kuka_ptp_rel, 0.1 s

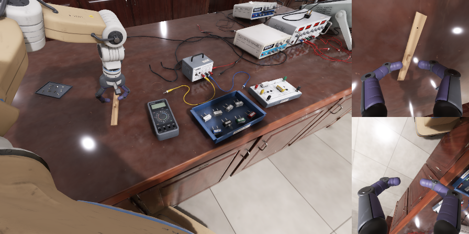R joints 137 39 -128 90 -84 33 52, 414 -367 237, 0 0 -100, 17 99 0, 39, tips 0 -28 130, 0 27 131. L joints 108 46 -127 77 -79 7 86, 400 501 52, -11 23 -97, -83 51 22, 30, tips 0 23 130, 0 -23 130. Torso joints 423. Base. Head 28 50. Camera 97 36 528, 56 30 -77, 47 -88 0

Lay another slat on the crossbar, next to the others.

R: GRIP(38.7)
L: PTP_REL {A1 -0.86, A2 1.01, A3 1.33, A4 -1.87, A5 0.19, A6 0.91, A7 6.30}
L: GRIP(30.0)
